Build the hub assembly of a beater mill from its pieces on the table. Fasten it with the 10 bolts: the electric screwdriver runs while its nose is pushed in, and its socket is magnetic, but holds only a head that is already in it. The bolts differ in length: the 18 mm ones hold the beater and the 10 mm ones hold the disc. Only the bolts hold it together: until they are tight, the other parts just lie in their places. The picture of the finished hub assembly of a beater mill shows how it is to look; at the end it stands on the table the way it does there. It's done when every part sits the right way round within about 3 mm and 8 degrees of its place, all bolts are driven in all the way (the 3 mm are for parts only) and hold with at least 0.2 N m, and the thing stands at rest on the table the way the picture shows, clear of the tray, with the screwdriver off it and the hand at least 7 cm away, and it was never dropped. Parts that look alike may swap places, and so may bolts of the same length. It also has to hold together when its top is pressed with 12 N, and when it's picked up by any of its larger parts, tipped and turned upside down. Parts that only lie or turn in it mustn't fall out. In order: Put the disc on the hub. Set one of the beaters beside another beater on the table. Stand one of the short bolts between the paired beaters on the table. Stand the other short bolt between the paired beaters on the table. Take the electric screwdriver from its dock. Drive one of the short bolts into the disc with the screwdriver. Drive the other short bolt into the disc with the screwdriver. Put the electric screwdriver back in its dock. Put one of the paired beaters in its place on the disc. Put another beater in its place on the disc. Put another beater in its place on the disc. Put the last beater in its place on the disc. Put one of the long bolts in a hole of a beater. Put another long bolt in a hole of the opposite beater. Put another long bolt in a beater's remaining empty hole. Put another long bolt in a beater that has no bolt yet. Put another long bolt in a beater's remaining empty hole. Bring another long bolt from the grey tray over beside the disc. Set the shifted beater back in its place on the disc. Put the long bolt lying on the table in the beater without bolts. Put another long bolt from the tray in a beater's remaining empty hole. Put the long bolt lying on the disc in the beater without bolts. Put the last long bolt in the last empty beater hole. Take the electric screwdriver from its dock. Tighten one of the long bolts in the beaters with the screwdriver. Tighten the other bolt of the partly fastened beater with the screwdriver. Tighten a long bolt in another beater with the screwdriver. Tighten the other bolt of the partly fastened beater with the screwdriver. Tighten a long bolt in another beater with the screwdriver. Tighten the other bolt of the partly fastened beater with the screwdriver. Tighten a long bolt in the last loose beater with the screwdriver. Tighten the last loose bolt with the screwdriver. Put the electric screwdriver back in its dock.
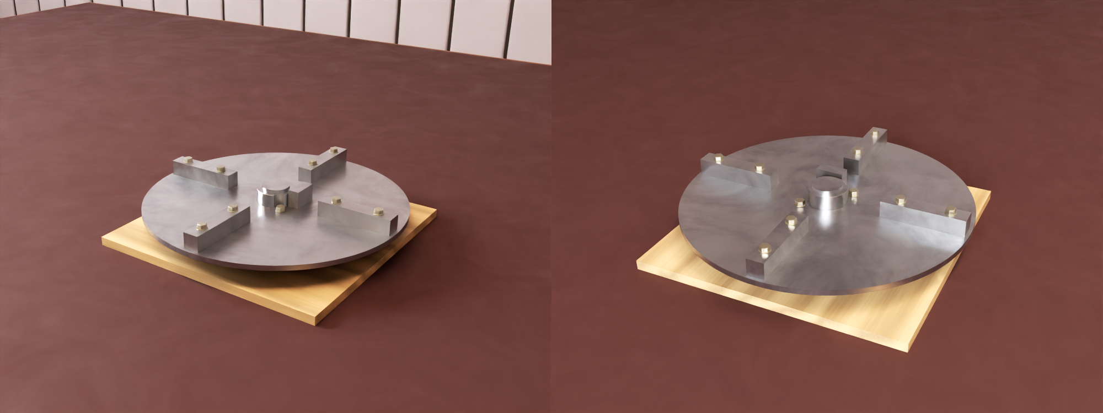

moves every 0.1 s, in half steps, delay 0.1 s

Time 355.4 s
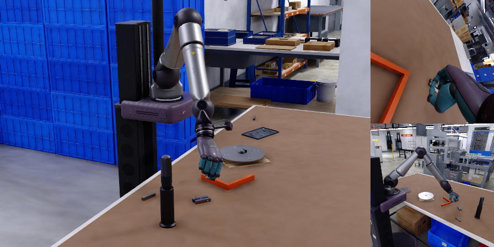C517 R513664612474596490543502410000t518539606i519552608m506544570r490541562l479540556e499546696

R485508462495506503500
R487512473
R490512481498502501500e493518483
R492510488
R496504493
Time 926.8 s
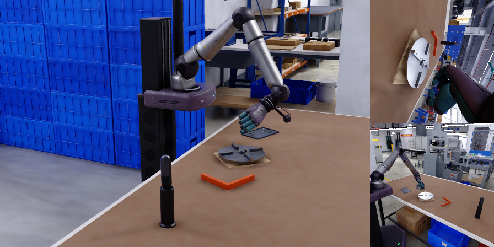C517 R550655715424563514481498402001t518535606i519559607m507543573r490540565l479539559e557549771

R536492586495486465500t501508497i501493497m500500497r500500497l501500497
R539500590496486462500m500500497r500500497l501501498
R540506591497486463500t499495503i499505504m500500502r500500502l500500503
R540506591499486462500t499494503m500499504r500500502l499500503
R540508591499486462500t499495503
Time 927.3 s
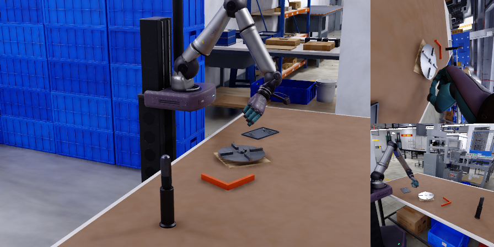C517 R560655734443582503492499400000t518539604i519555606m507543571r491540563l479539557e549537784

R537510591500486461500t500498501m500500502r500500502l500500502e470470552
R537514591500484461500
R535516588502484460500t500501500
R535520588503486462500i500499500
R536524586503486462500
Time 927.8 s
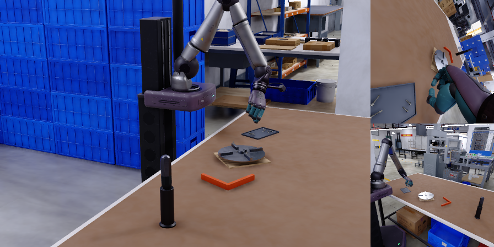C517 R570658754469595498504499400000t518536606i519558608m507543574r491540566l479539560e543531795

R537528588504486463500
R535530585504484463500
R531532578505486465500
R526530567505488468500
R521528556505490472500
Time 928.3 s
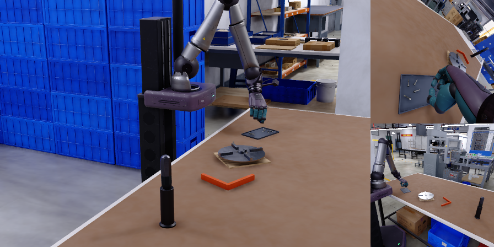C517 R579665773497600499515499401000t518537606i519557608m507543574r491540566l479539560e543531804

R516524542505492479500e518516541
R510522532504494485500
R507520522
R504518517501498494500
R504514509
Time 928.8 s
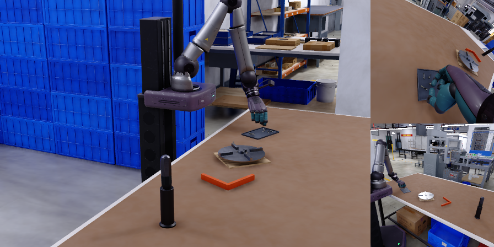C517 R583671781510600501520499402000t518537606i519557608m507543574r491540566l479539560e548534812

R501510504
hold
hold
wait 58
R497494499
R497488499503500498500
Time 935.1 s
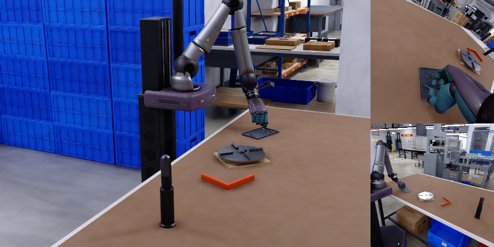C517 R584672782510599502520499402000t518537606i519557608m507543574r491540566l479539560e550536814

R496480498507502493500
R497474495514506486500
R497474492521510481500
R498478489527512479500
R499482488532512479500
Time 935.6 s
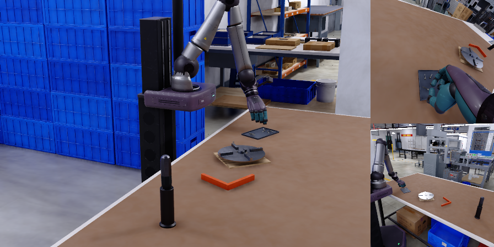C517 R584668782519598510517507402000t518537606i519557608m507543574r491540566l479539560e545532811

R498486489534514479500
R498488489535516481500
R496490491538518484500
R498492489538518489500
R501494490538518492500
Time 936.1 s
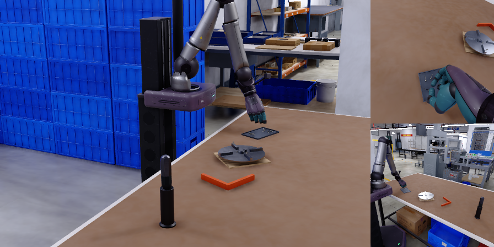C517 R584665781535588532508531405000t518537606i519557608m507543574r491540566l479539560e539528800

R501494490537520494500
R502494489538522499500
R501496487537522504500
R501498490536524510500
R502498492532526512500
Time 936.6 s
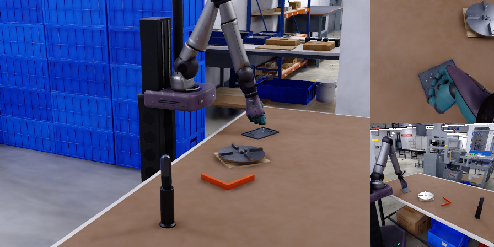C517 R585664779543576549493557418000t518537606i519557608m507543574r491540566l479539560e534527787

R503498493528526517500
R504498492525526519500
R503498493521528524500
R503498493518528527500
R501498494512528528500
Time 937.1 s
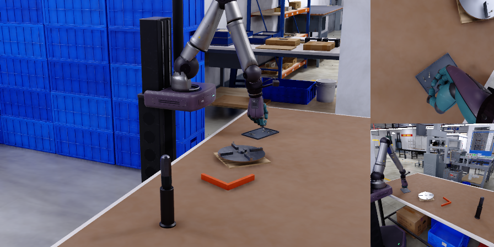C517 R586663778544571555468569435000t518537606i519557608m507543574r491540566l479539560e541529797

R501500494507528529500
R501500494504530531500
R503500493501530531500
R504500495497530531500
R502500496494528531500
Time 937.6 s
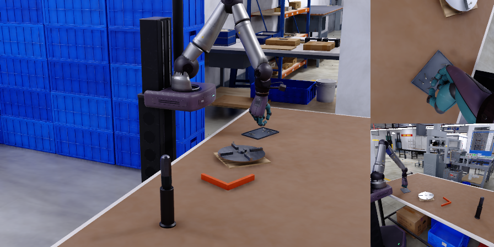C517 R587664776538578549440562449000t518537606i519557608m507543574r491540566l479539560e548534807

R503500498490528531500
R503502498487528531500
R503502498485528527500
R503504498482528527500
R504504499479528526500
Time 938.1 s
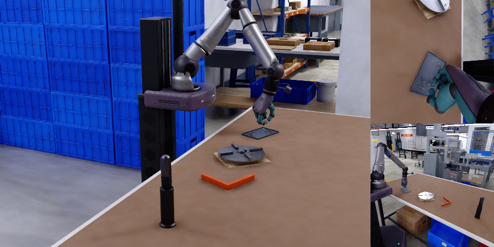C517 R588665775528590534418541460000t518537606i519557608m507543574r491540566l479539560e555542817

R504506499476526526500
R506506501475526524500
R504508499475524524500
R504508499474524522500
R503512501473524521500
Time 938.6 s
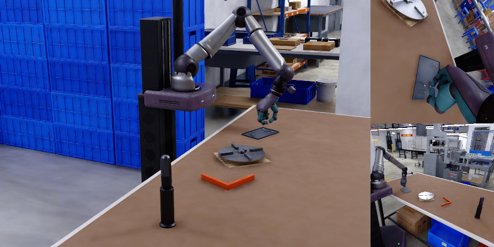C517 R589666774514598512405517473000t518537606i519557608m507543574r491540566l479539560e562552827

R501514502471522517500
R503518501474520515500
R503520501479514512500
R502520499486510507500
R499518498
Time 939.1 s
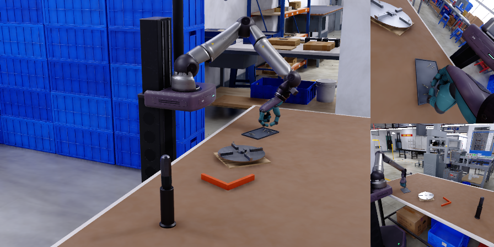C517 R589670774502600491401501486000t518537606i519557608m507543574r491540566l479539560e567564835

R499512498
hold
hold
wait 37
R496500498
R494504494
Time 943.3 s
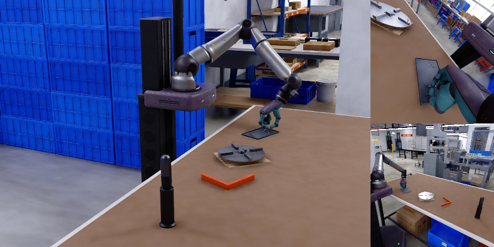C517 R590672774501599489401500488000t518537606i519557608m507543574r491540566l479539560e568567836

R491510489500502500500
R488514489
R488516489
R489514491
R493512493
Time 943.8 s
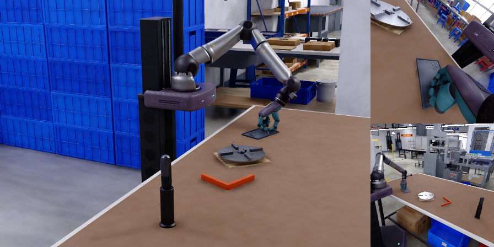C517 R588675772501599489401500488000t518537606i519557608m507543574r491540566l479539560e569568835

hold
R499504498
hold
hold
R497500499t500499500
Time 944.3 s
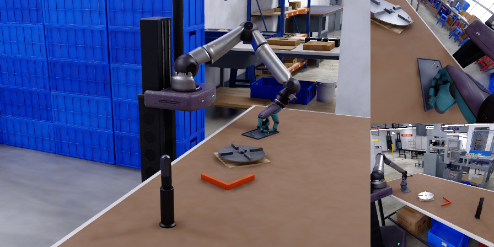C517 R587677771501599489401500488000t518537606i519557608m507543574r491540566l479539560e570570834

hold
Ri500501500
hold
Ri499501501
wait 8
R498498501
Rt500504500i500495500
Ri501495500
R499498498t500504500i501495499
Rt500503500i500497499
Rt500500499i500499499l500500499
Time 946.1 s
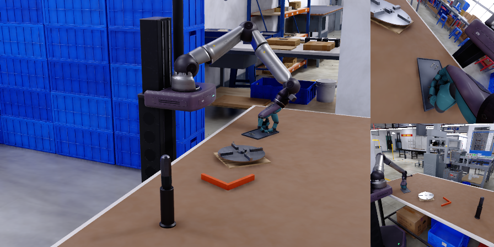C517 R587676771501599489401500488000t517540606i519553608m507543574r491540566l479539560e570569834

Rm500501499r499500499l500500498
Rm500501498r499501498
R497496499t500501500i500498500l500500498
R497494499m500500498r500500498
R497492499
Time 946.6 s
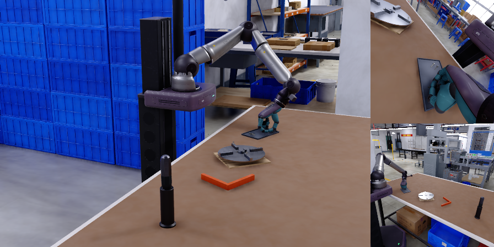C517 R587676771501599489401500488000t517539606i519553608m507544572r490541564l479539558e570569834

R497488499i500498499r500500499
R497482499
R497478499
R497474499
R497476499
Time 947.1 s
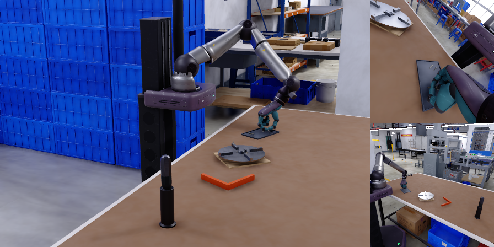C517 R587673771501599489401500488000t517539606i519552608m507544571r490541563l479539557e569567835

R497484499
R497492499500502500500
hold
hold
hold
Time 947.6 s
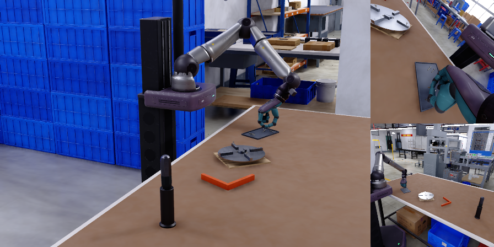C517 R587670771501599489401500489000t517539606i519552608m507544571r490541563l479539557e568565835

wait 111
R496496498
R496490493501498502500
R491480487504496507500
R486470476510490515500
R479466466513486523500
R479470461516484528500
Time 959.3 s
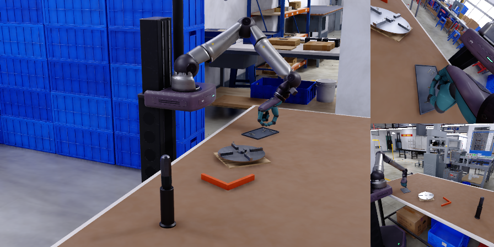C517 R586667769497600492401496487000t517539606i519552608m507544571r490541563l479539557e568564833

R479474458518482531500
R478480457521482532500
R476480453523482530500
R475482452523480530500
R475484452524480529500
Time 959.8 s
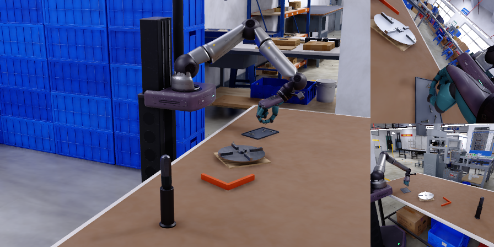C517 R581662761475597504407477471000t517539606i519552608m507544571r490541563l479539557e572566824

R475484452526480528500
R474484450528480527500
R471486450528480527500
R469488451527480525500
R469490451527480523500
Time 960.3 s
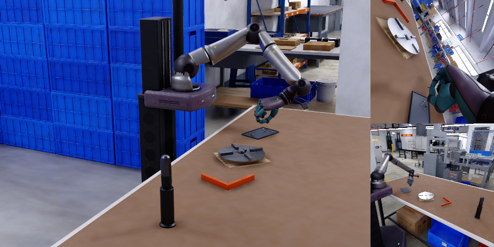C517 R575658750453586518419466452000t517539606i519552608m507544571r490541563l479539557e576570814

R469490453529480522500
R468492452530480523500
R468492449532478522500
R469492446531478520500
R468490445531478518500
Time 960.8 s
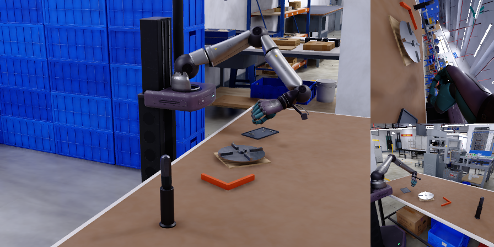C517 R567655740435571527435466432000t517539606i519552608m507544571r490541563l479539557e578572805

R465492444531476518500
R461494442531476518500
R459494439530476516500
R457494435530474516500
R453494430531472513500
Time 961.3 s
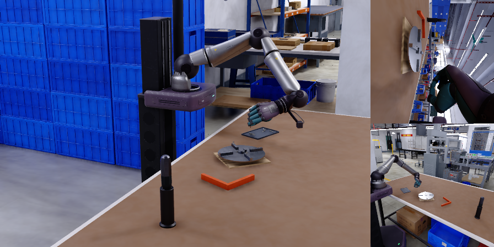C517 R559653727421554529452477415000t517539606i519552608m507544571r490541563l479539557e578573796

R451496427529472514500
R450502425527474511500
R452510429521476510500
R457520440516480509500
R465528456511484505500
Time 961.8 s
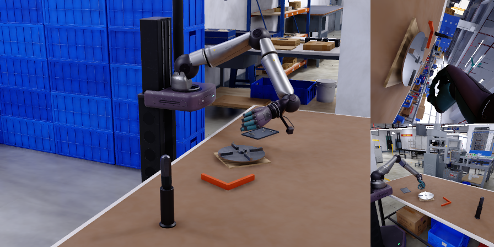C517 R549653711411539523472493404000t517539606i519552608m507544571r490541563l479539557e577573788

R477532472
R486534486
R494532494
R499528498
R500520500
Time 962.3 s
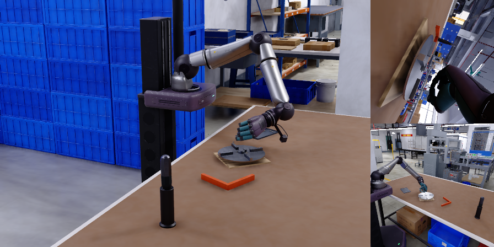C517 R544659704409536519479497402000t517539606i519552608m507544571r490541563l479539557e578577784

R499512498
R497506499
hold
hold
hold
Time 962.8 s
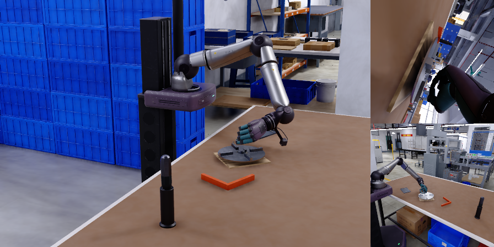C517 R544662704409536518479496402000t517539606i519552608m507544571r490541563l479539557e579580783

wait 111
R498502501
R496506501
R494510502
R496510501
hold
hold
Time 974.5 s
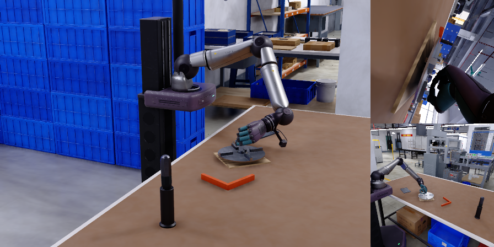C517 R544664704409536518479496402000t517539606i519552608m507544571r490541563l479539557e579581783

R498502501
hold
hold
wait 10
R498498497
hold
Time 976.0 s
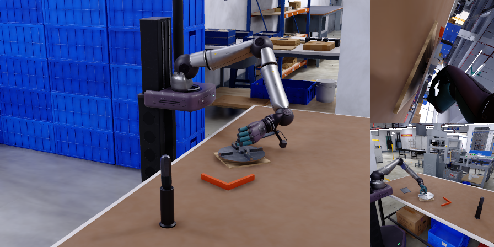C517 R544664705409536518479496402000t517539606i519552608m507544571r490541563l479539557e579581783

hold
hold
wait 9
R498506501
R499512503
R499512503
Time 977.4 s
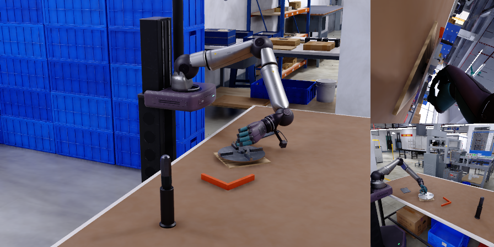C517 R544665704409536518479496402000t517539606i519552608m507544571r490541563l479539557e579581783

R500506500
R502502499
hold
hold
hold
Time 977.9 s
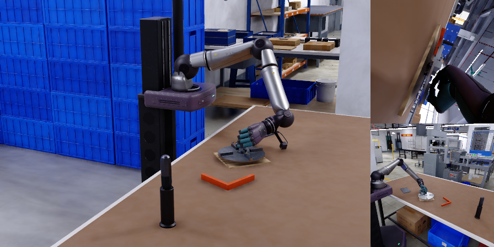C517 R544666704409536518479496402000t517539606i519551608m507544571r490541563l479539557e579583782

hold
hold
hold
hold
hold
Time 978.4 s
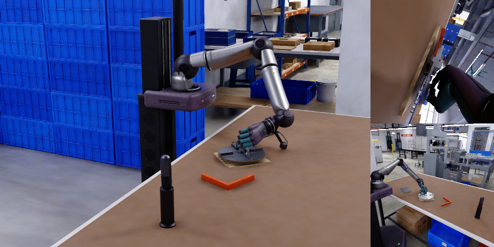C517 R544666704409536518479496402000t517539606i519551608m507544571r490541563l479539557e579583782

hold
hold
hold
hold
hold
